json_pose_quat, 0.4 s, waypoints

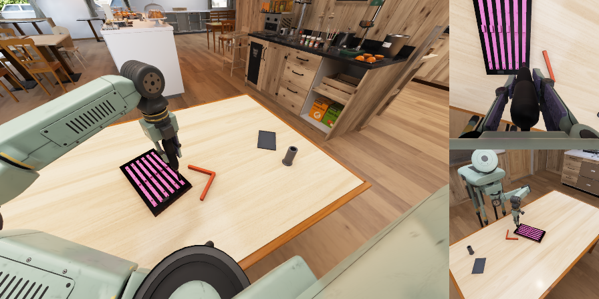R 622 -24 179, 1 0 -100, 36 -93 0, 31. Base. Head -26 45. Camera 229 -36 551, 63 -31 -71, -44 -90 0
{"arm": {"position": [0.622, -0.024, 0.179], "rotation": [0.002, -0.983, -0.184, -0.003], "gripper": 0.031}, "base": [0.000, 0.000, 0.000], "head": [-0.456, 0.787]}

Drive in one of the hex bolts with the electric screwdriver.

{"arm": {"position": [0.622, -0.024, 0.175], "rotation": [0.002, -0.983, -0.184, -0.001], "gripper": 0.001}}
